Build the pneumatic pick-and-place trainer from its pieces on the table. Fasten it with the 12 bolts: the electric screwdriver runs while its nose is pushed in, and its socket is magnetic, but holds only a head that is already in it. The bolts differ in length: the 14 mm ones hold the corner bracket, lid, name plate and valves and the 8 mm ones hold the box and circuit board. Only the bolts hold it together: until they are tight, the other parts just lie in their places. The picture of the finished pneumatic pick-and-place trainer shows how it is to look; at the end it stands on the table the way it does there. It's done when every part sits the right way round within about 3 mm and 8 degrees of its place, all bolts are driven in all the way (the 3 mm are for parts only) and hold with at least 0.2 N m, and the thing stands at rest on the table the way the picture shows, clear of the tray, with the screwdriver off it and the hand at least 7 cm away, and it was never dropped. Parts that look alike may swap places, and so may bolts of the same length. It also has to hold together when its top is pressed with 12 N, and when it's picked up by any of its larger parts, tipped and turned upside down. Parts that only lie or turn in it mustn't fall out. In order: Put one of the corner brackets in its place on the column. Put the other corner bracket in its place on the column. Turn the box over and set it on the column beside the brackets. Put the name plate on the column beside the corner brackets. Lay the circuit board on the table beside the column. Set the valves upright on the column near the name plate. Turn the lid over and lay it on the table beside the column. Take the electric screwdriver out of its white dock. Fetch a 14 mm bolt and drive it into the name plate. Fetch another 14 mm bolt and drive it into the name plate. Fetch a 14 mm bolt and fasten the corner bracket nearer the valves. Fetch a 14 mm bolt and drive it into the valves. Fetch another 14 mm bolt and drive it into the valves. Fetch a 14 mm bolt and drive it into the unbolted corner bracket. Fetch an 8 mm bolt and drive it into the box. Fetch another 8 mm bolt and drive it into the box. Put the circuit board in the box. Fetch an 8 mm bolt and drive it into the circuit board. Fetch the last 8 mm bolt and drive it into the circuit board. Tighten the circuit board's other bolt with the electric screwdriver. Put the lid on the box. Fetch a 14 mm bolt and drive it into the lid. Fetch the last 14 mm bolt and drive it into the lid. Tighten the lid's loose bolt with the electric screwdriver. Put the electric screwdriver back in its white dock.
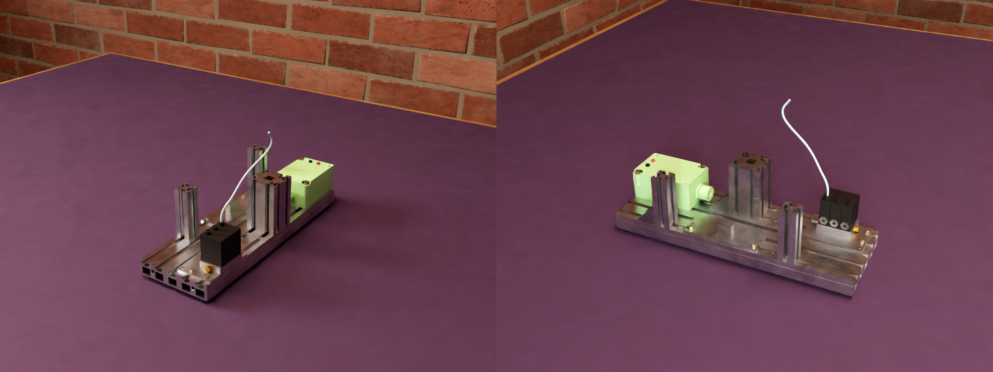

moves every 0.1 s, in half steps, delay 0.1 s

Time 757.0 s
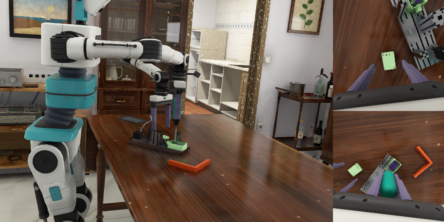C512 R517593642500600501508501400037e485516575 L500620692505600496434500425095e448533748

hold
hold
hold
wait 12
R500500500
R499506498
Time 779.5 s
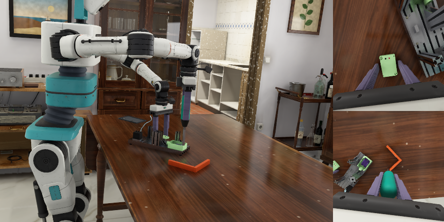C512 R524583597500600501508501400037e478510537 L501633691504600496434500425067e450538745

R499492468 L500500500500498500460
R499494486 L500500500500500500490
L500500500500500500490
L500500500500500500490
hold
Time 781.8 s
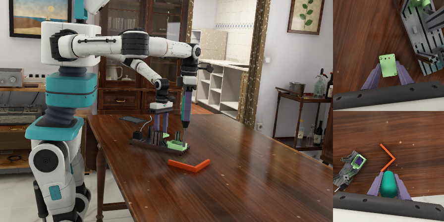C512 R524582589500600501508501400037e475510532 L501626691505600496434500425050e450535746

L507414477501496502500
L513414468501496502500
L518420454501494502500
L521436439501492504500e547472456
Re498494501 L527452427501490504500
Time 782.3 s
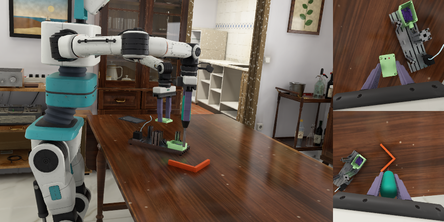C512 R524582589500600501508501400037e475510532 L504606683504600497437500422050e454528743

L531470419502488503500
L532484413501488502500
L532498410501488502500
L534504409501486502500
L532512410501486502500
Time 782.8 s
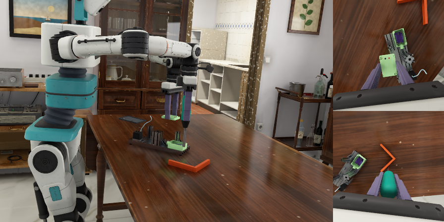C512 R524582589500600501508501400037e475509532 L512599661500600499446499416050e469526723

L530518414500488500500
L526532428500490500500
L522546443500492500500
L515558464
L509564478500498497500
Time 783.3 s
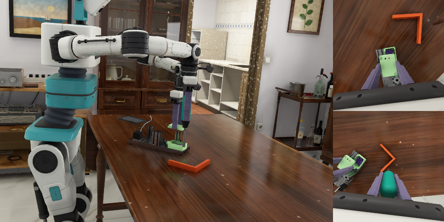C512 R524582589500600501508501400037e475509532 L520606639497600500455499410050e475530698

L503556490
L500538497
L500518500
L501506502500500500500
hold
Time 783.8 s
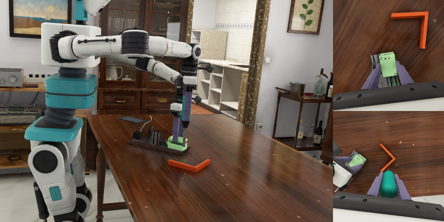C512 R524582589500600501508501400037e475510532 L521618636498600500456500410050e475536693

hold
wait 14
L499502498
L499506498497500500500
L500508500
L500510503
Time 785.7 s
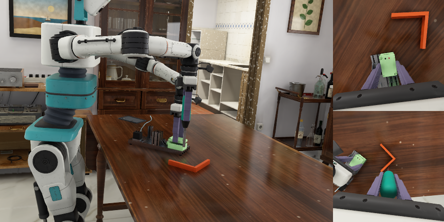C512 R524582589500600501508501400037e475510532 L521619636498600500456499410050e474536693

L498510501
L500510500
L500506500
hold
L500502500
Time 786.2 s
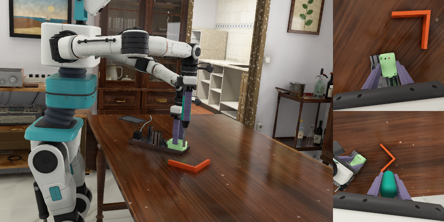C512 R524582589500600501508501400037e475509532 L521621636498600499456498410050e474538693

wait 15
L500502500500500500514
L500502500500500500511
hold
L500502500
L500498500
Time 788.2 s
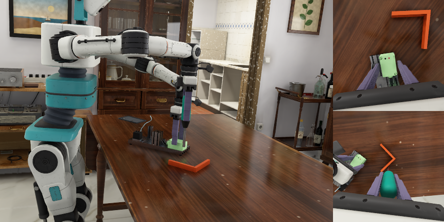C512 R524582589500600501508501400037e475510532 L521621636498600499456498410064e474538693

L500488500
L501474502
L501458502
L500450500
L500458500
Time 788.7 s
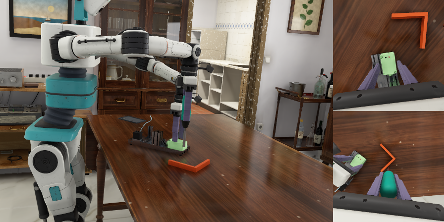C512 R524582589500600501508501400037e475510532 L521616636498600499456499410061e475535694

L500472500
L500486500
hold
hold
hold
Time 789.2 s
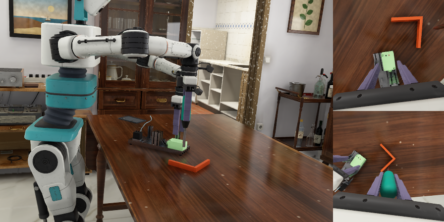C512 R524582589500600501508501400037e475510532 L521609636498600499456498410061e475532695

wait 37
L498494501
L498486501
L496482508500494500503
L489486521500484500500
L479496539500472500494
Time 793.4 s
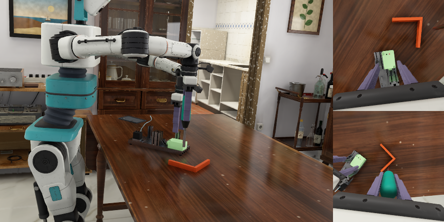C512 R524582589500600501508501400037e475510532 L520606638498600499459499409061e475530696

L471504555500460500500
L462510569500450500485
L456512581500444500500
L453512586501440502495
L452510589501438502500
